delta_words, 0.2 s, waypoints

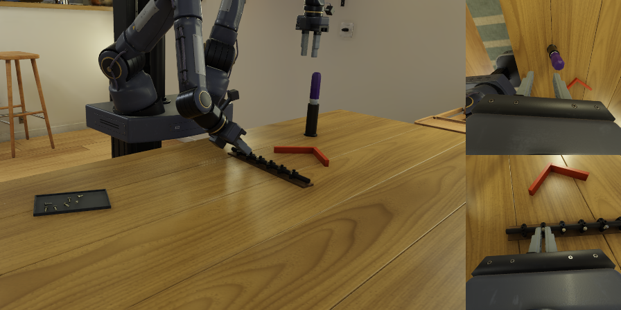R 52 358 1195, 62 64 45, 60 -1 -80, 6. L 267 115 1566, -1 100 0, 59 1 -81, 38. Base. Camera 397, 1 30 95, 100 -5 0

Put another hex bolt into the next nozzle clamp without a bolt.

R down 2 close 6 L right 0 cw 1 B500501500
